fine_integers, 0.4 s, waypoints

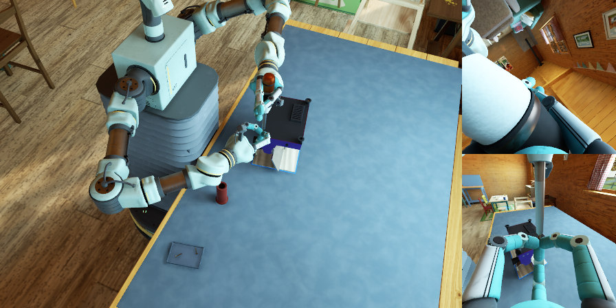R 495 -164 1107, 35 93 -12, 79 -36 -50, 0, tips 0 -8 132, 7 4 132, -7 4 132. L 511 -239 1278, 29 -96 -2, 96 29 1, 17, tips 0 -20 140, 10 -11 154, -14 -7 155. Base. Camera 718 -947 2034, -24 57 -79, 92 40 1
49454,-16399,110675,-16972,-6095,-10349,0,0,-772,13214,688,420,13223,-653,366,13182,51092,-23889,127837,10151,13448,-9708,1720,0,-2001,13978,962,-1074,15406,-1366,-705,15474,0,0,0

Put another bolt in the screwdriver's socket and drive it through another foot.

49365,-16507,110861,-16972,-6098,-10345,58,0,-502,13049,317,166,12924,-236,136,12877,51097,-23876,127804,10198,13484,-9684,2410,700,-3499,12776,1010,-211,15315,-1525,90,15428,1,18,-1
